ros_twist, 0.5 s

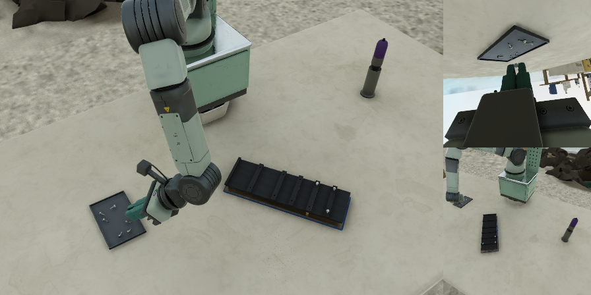R 329 -366 67, -51 -55 -66, 73 -68 0, 6. Camera 944 -500 898, -59 36 -72, 53 85 -1

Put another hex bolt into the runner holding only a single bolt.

twist: {linear: {x: 0.095, y: 0.180, z: 0.049}, angular: {x: 0.40, y: -0.40, z: -0.09}}
gripper: {position: 0.000}
